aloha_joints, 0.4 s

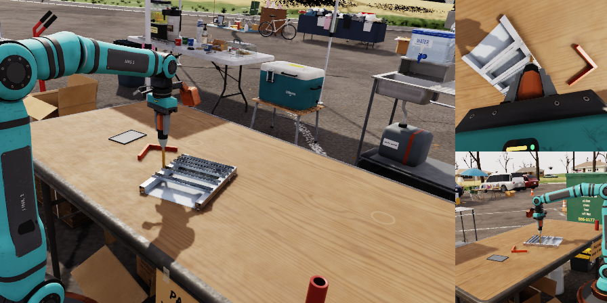R joints -14 -3 104 0 78 17, 611 139 185, 1 -2 -100, 4 100 -2, 34. Base. Camera -182 -840 659, 70 59 -40, 67 -74 8
[-0.253, -0.052, 1.824, -0.006, 1.358, 0.295, 0.31, 0.000, 0.000, 0.000]

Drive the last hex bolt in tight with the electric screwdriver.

[-0.248, -0.086, 1.813, -0.001, 1.409, 0.289, 0.21, 0.000, 0.000, 0.000]
